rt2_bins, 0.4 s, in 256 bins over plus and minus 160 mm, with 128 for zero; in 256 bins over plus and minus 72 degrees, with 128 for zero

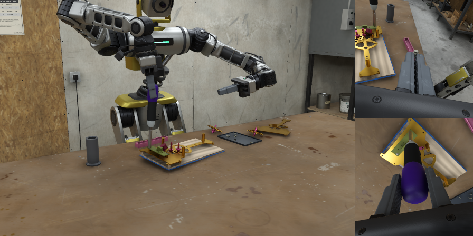R 508 -225 229, 6 13 -99, -94 34 -1, 34. L 407 114 185, -17 -96 -21, -98 17 0, 2. Base. Camera 1568 -701 450, -85 46 -25, 47 88 -1

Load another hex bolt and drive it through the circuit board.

0 128 126 127 129 128 128 199 128 128 128 128 128 128 247 128 128 128
